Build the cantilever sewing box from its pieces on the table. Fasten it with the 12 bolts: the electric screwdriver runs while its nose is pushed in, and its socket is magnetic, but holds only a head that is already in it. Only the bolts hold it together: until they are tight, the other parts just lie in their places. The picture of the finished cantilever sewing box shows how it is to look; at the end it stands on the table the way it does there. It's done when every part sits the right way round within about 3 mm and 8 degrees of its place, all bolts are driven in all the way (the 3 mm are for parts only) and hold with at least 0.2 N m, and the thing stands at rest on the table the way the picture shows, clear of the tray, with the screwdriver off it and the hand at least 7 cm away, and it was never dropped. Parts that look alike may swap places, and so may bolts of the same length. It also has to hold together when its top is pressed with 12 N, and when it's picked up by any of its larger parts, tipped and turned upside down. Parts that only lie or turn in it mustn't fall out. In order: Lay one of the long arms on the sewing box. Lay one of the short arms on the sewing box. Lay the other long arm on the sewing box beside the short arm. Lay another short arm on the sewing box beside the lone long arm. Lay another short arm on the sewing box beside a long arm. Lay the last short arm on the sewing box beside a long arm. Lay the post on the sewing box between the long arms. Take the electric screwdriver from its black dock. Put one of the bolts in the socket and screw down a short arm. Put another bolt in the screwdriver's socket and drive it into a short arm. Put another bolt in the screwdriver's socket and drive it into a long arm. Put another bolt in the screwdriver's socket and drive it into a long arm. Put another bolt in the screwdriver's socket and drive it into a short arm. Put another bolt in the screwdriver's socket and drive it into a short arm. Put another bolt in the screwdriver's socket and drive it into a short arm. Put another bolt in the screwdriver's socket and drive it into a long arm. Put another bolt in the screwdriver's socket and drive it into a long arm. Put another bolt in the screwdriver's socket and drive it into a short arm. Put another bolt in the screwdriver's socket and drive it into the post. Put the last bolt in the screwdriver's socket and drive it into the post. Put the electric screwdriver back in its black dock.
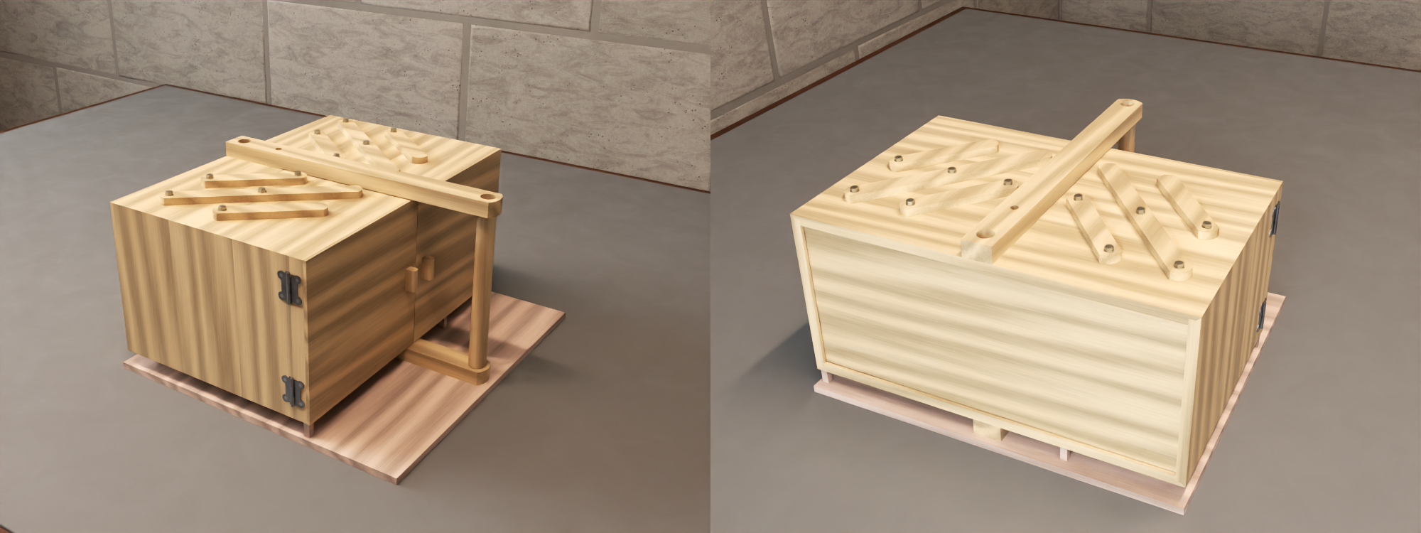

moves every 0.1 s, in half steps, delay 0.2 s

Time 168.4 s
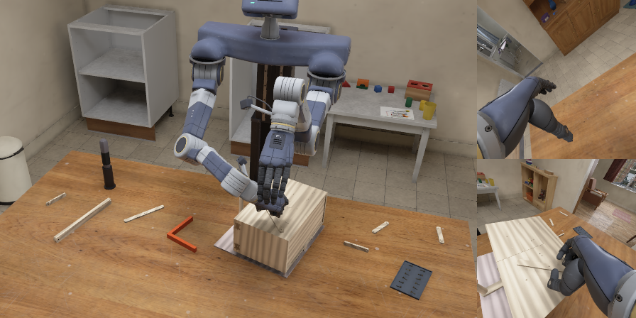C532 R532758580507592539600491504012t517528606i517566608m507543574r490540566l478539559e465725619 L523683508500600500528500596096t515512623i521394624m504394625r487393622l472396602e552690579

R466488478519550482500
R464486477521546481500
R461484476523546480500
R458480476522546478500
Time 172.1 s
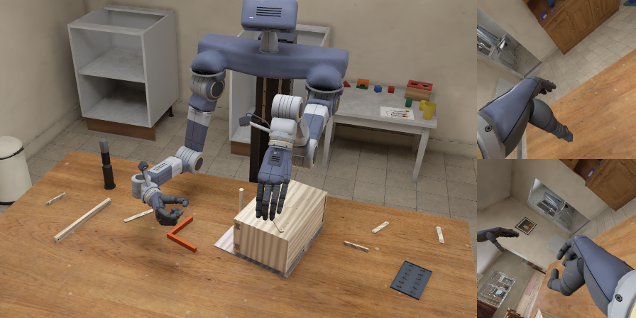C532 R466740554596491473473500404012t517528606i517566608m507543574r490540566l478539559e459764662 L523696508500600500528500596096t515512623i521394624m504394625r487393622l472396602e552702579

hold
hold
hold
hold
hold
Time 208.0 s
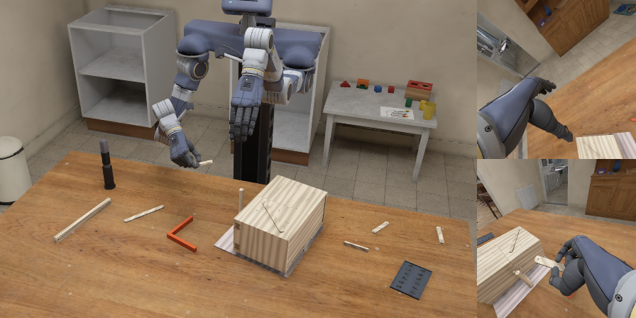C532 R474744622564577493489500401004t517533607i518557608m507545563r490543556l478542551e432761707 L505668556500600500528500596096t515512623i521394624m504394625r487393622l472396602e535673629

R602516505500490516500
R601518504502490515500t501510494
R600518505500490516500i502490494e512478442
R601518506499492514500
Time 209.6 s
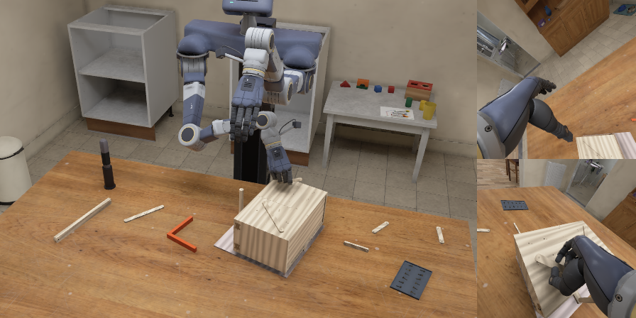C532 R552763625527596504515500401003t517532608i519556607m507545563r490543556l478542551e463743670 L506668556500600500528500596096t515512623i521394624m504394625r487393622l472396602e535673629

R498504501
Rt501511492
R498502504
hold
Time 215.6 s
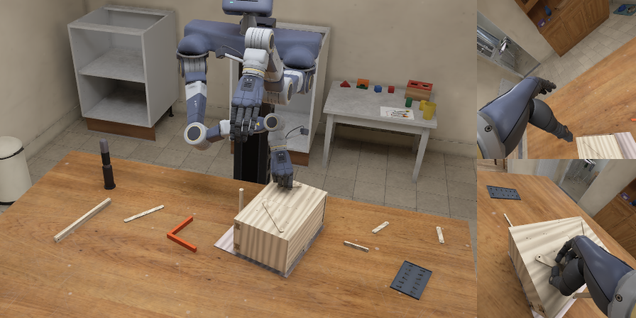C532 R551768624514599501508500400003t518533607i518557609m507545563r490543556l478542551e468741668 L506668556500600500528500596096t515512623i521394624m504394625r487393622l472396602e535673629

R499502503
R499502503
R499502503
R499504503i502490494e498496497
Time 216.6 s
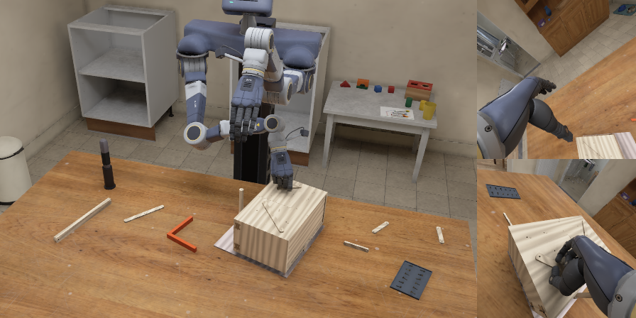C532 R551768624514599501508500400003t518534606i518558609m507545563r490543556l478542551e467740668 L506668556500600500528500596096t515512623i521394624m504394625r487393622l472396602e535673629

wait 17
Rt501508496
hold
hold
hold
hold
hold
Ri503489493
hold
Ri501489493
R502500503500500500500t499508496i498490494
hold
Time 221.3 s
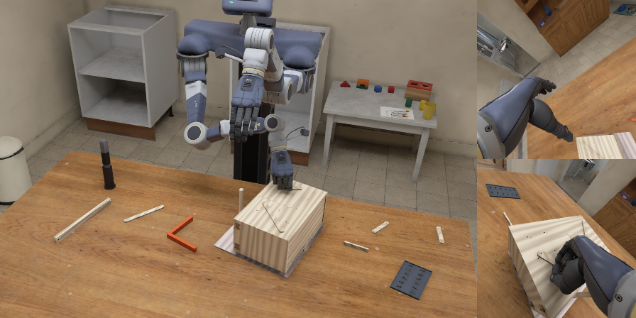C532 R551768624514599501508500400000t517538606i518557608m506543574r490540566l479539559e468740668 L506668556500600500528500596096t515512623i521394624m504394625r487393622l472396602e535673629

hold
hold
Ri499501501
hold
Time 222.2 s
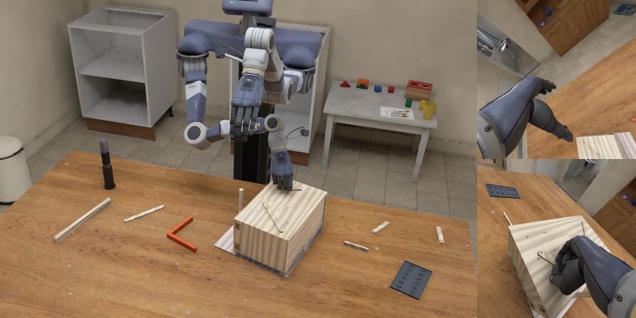C532 R551768624514599501508500400007t517532606i518564608m506543574r490540566l479539559e468740668 L506668556500600500528500596096t515512623i521394624m504394625r487393622l472396602e535673629

Ri500499500
Ri501496500
R499494503i501495500
R499490503
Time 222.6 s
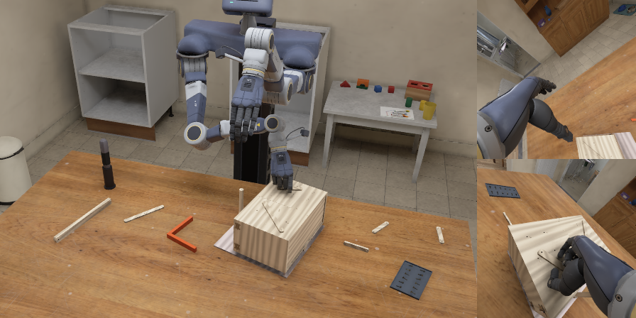C532 R551768624514599501508500400014t517528606i517570608m506543574r490540566l479539559e468740668 L506668556500600500528500596096t515512623i521394624m504394625r487393622l472396602e535673629

R499474503
R498458501
R498452501
R499456503
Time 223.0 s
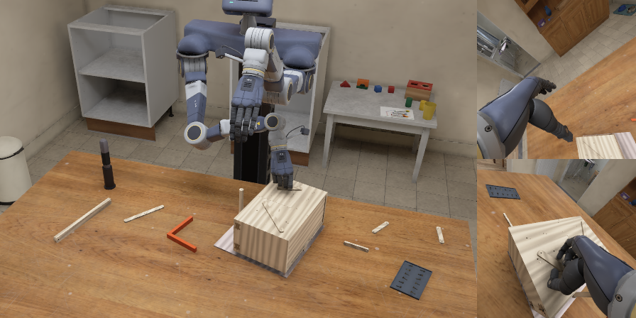C532 R551764624514599501508500400012t517528606i518566608m506543574r490540566l479539559e468738667 L506668556500600500528500596096t515512623i521394624m504394625r487393622l472396602e535673629

R500472504
hold
hold
hold
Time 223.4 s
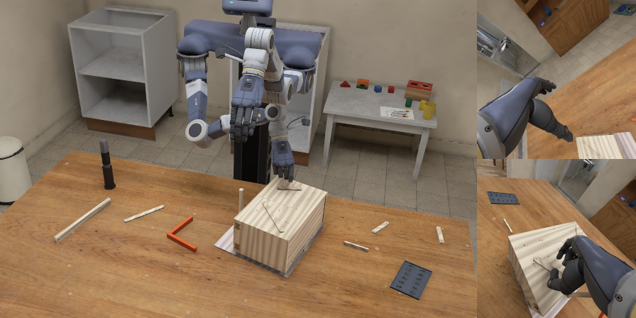C532 R551757624514599501508500400012t517528606i518566608m506543574r490540566l479539559e470736665 L506668556500600500528500596096t515512623i521394624m504394625r487393622l472396602e535673629

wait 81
R498500501499500498500
R498506501500502496500
R499516498499506491500
R498530497501512486500
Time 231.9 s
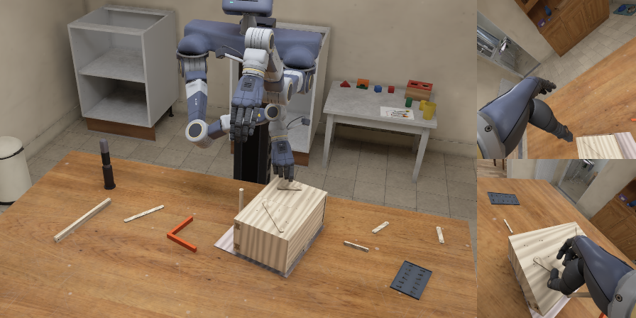C532 R551758624515599501507500400012t517528606i518566608m506543574r490540566l479539559e469736665 L506668556500600500528500596096t515512623i521394624m504394625r487393622l472396602e535673629

R498540497502514483500
R499538498499510487500e482524517
R498532501499506491500
R498522501500504496500
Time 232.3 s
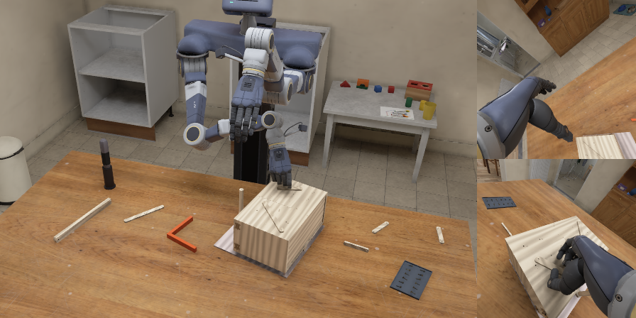C532 R551765623525597500499500400012t517528606i518566608m506543574r490540566l479539559e467742669 L506668556500600500528500596096t515512623i521394624m504394625r487393622l472396602e535673629

R499514503
R499508503
hold
R498502501
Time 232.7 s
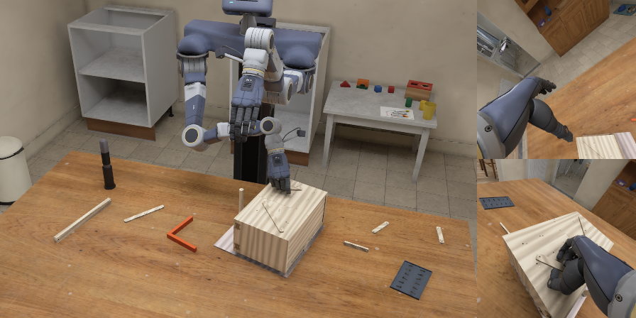C532 R551769623528596499497500400012t517528606i518566608m506543574r490540566l479539559e465744671 L506668556500600500528500596096t515512623i521394624m504394625r487393622l472396602e535673629

R498500501
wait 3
Ri499500500
hold
Rt500501500i500497500
Rt500504500i501495500
Rt500505500
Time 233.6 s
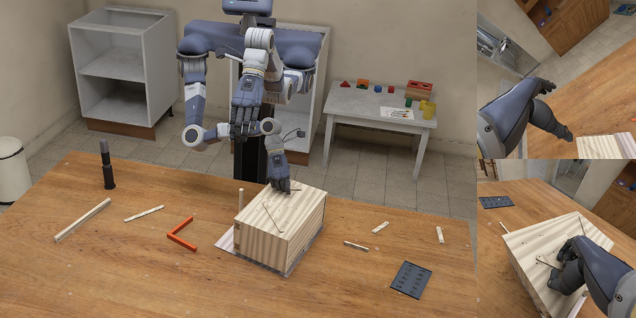C532 R551770623527596499497500400011t518528606i517565608m506543574r490540566l479539559e465744671 L506668556500600500528500596096t515512623i521394624m504394625r487393622l472396602e535673629

Ri501495500
Ri500495500
Ri500499500
Rt500501498i500497498
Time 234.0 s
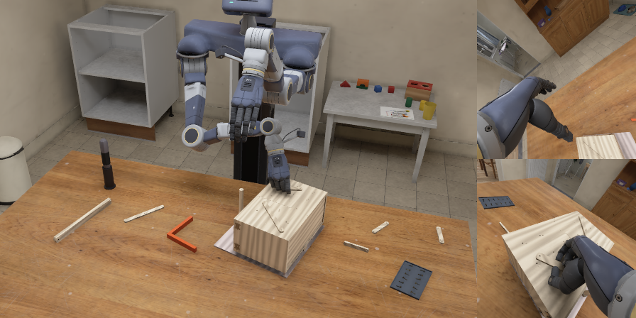C532 R551770623527596499497500400005t518533606i518560608m506543574r490540566l479539559e465744671 L506668556500600500528500596096t515512623i521394624m504394625r487393622l472396602e535673629

Rt501505497i501494496m500500497r500500497l500500498
Rt501508496i502491495
Rm500500497r500500497l501500497
Rt501509496i502489495m501500497r500500497
Rm501500497r500500497l501501497
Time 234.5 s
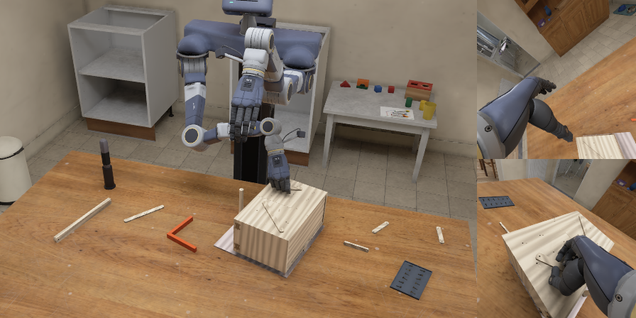C532 R551770623527596499497500400004t518533606i519559608m506543571r490540563l479539558e465745671 L506668556500600500528500596096t515512623i521394624m504394625r487393622l472396602e535673629

Rm500500497r500500497
Rm500500497r500500497l500500498
Rm500500497r500501497l500500498
Rm500500497
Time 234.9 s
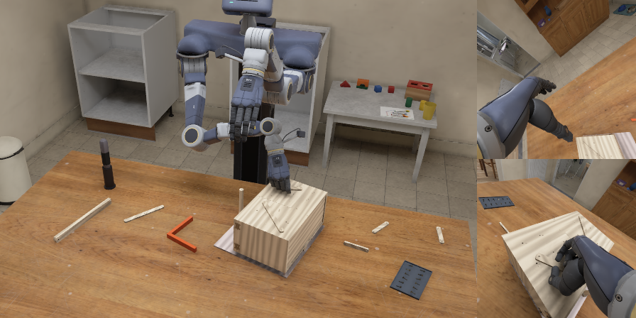C532 R551770623528596499497500400003t518533606i519559608m506543567r490540560l480540554e465744671 L506668556500600500528500596096t515512623i521394624m504394625r487393622l472396602e535673629

Rl500501498
Rm500501498r499501499
hold
Rm500501499r500501499l500501499
Rr500501499
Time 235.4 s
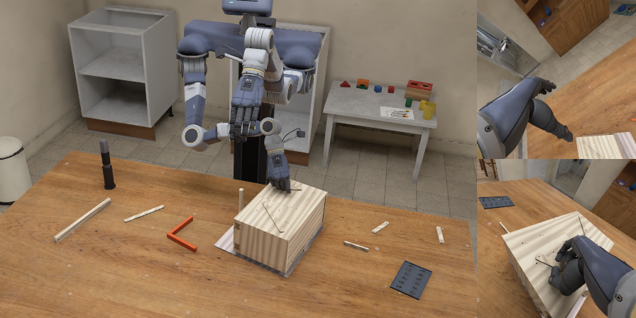C532 R551770623528596499497500400004t518533606i519559608m506545563r490542556l479541551e465744671 L506668556500600500528500596096t515512623i521394624m504394625r487393622l472396602e535673629

R499498503l499501500
R500494504r500501499
R500490504500498500500l500501500
R500488504499494498500
R500488504499490498500
R499492505498488501500
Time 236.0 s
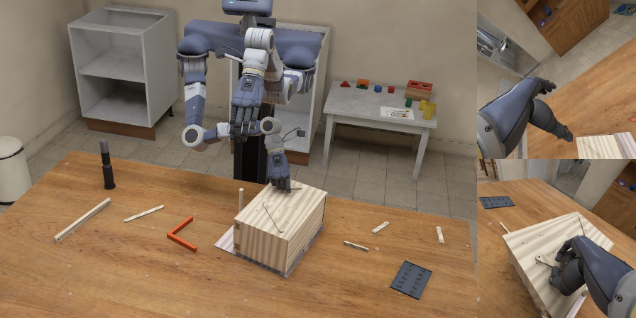C532 R551768623528596500498500400004t518533606i519559608m506545563r490543556l478542551e465744671 L506668556500600500528500596096t515512623i521394624m504394625r487393622l472396602e535673629

R499494505498486501500
R499496505500486500500
R499498505500486500500
R499498505500490500500
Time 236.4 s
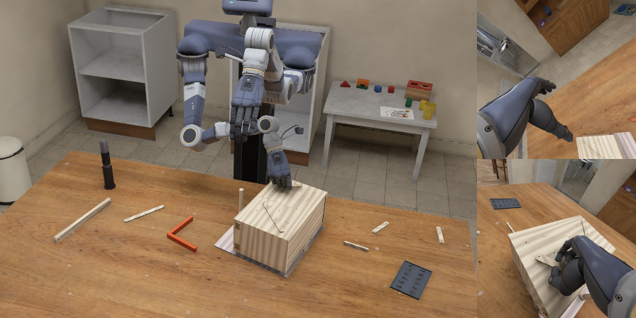C532 R551767624527596502508499400004t518533606i519559608m506545563r490543556l478542551e463744671 L506668556500600500528500596096t515512623i521394624m504394625r487393622l472396602e535673629

R498498504500494500500
hold
R499498503
hold
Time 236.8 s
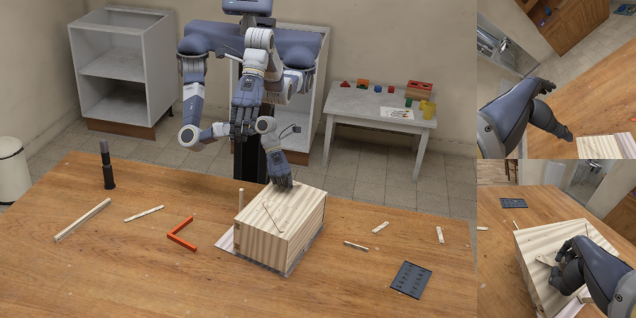C532 R551767624527596504515499401004t518533606i519559608m506545563r490543556l478542551e462745671 L506668556500600500528500596096t515512623i521394624m504394625r487393622l472396602e535673629

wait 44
R498502501
R498508501501500497500
R498510501
R498506501500502500500
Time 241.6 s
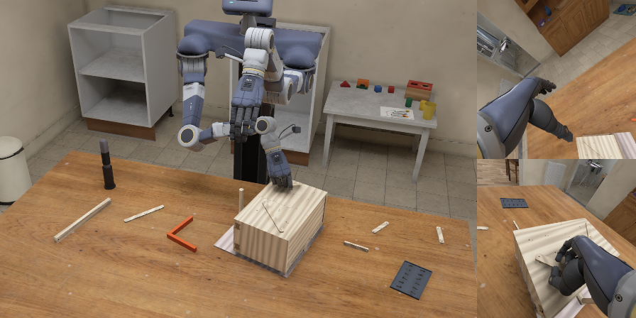C532 R551768624528596504515500401004t518533606i519559608m506545563r490543556l478542551e461745672 L506668556500600500528500596096t515512623i521394624m504394625r487393622l472396602e535673629

R499504503
hold
R499502503
R498502501
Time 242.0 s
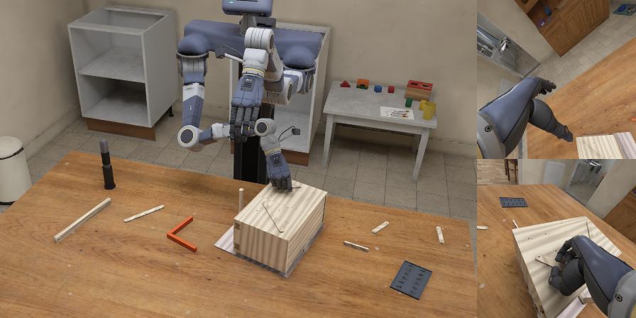C532 R551769624528596504514500401004t518533606i519559608m506545563r490543556l478542551e461746672 L506668556500600500528500596096t515512623i521394624m504394625r487393622l472396602e535673629

R498502501
hold
hold
hold
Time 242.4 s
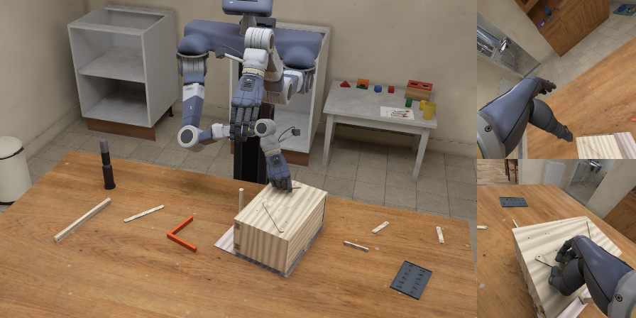C532 R551769624528596504514500401004t518533606i519559608m506545563r490543556l478542551e461746672 L506668556500600500528500596096t515512623i521394624m504394625r487393622l472396602e535673629

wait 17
Ri501489493
hold
hold
hold
hold
hold
hold
hold
hold
hold
hold
hold
hold
hold
hold
hold
Rt500509496
hold
hold
hold
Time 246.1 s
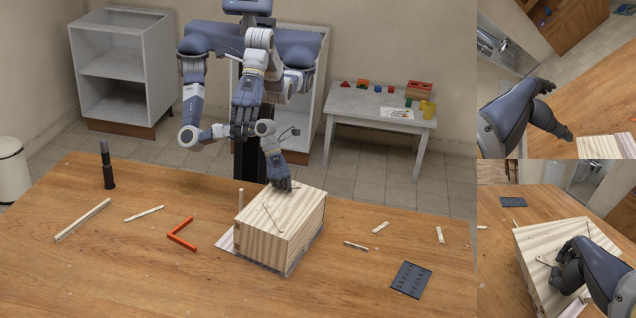C532 R551769624528596504514500401004t518533607i518559608m506545563r490543556l478542551e461746672 L506668556500600500528500596096t515512623i521394624m504394625r487393622l472396602e535673629

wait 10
Rt500505498i501494497
Rt500501500i500499500
Rt500498500i500501500
Rt500497501i500503500
Rt500496500i500504500
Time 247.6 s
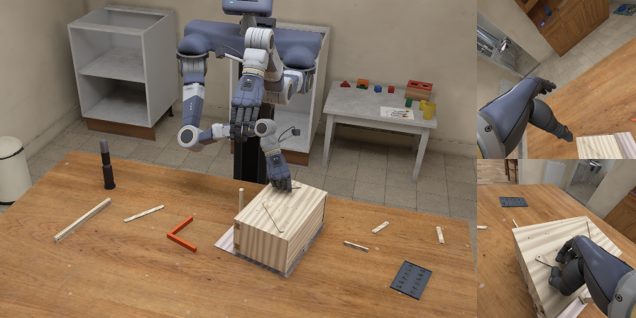C532 R551769624528596504514500401005t518532607i518559609m506545563r490543556l478542551e461746672 L506668556500600500528500596096t515512623i521394624m504394625r487393622l472396602e535673629

R499500503t500494502i499506500m500499502r500499502l500499501
Rt499495500m500499506r500498504l500498503
Rt499496500m500498507r500499506l500499504
Rt499497499i500501499m500499507r500499506l500499505
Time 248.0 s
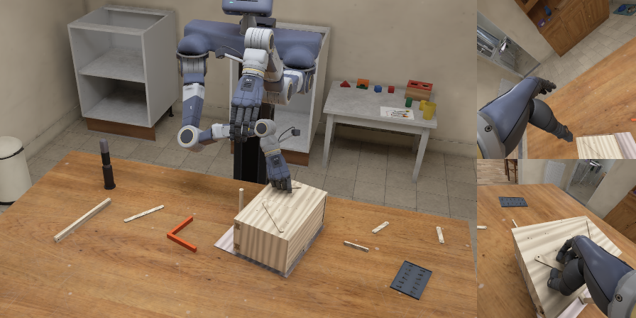C532 R551769624528596504514500401011t518528607i518564608m506544564r490542557l478542552e461746672 L506668556500600500528500596096t515512623i521394624m504394625r487393622l472396602e535673629

Rm500500505r500499506l500499505
R499498503t499499500m500501504
R499494503l501499502
R499480503t499500500r500500501
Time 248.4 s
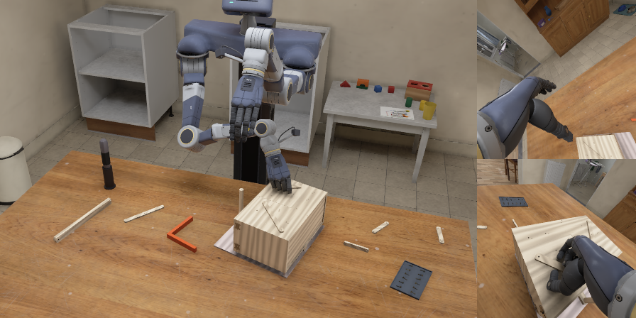C532 R551770624528596504514500401015t517525606i517566607m506543573r490540564l478540558e461746672 L506668556500600500528500596096t515512623i521394624m504394625r487393622l472396602e535673629

R501462502t500503500
R499452503t501503500l500500501e502478480
R499454503
R498466501
